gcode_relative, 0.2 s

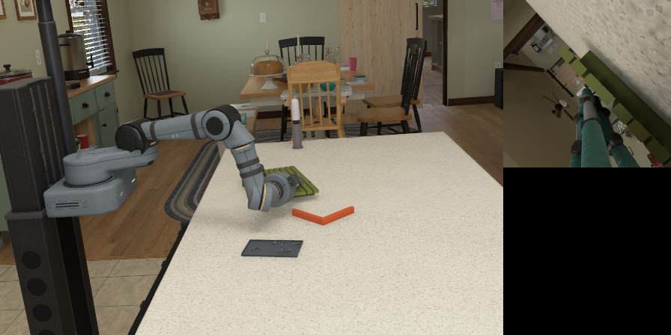R 670 210 57, 34 93 -14, -5 -13 -99, 5. Base. Camera 714 -1645 631, -10 96 -27, 99 8 -8

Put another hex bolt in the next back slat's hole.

G91 G1 X0.0 Y0.0 Z-2.0 A0.0 B0.0 C0.0 S0.0
